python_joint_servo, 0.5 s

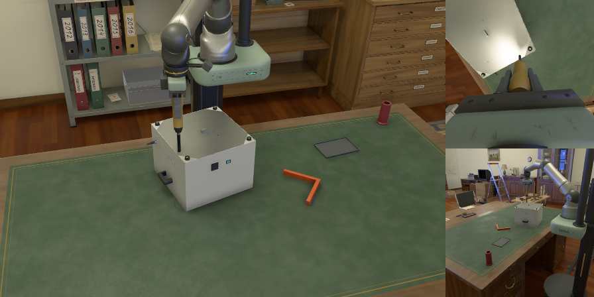R joints 17 48 -19 57 14 77 66, 632 -294 339, 0 0 -100, 98 -18 0, 34. Torso joints 591. Base. Camera 1849 -535 1065, -78 25 -57, 29 96 2
arm.servo_j([0.297, 0.838, -0.340, 1.000, 0.250, 1.339, 1.160])
arm.gripper.move(0.034)
torso.move(0.591)
base.move(0.000, 0.000, 0.000)

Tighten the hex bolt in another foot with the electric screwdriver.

arm.servo_j([0.299, 0.827, -0.342, 0.971, 0.246, 1.381, 1.166])
arm.gripper.move(0.024)
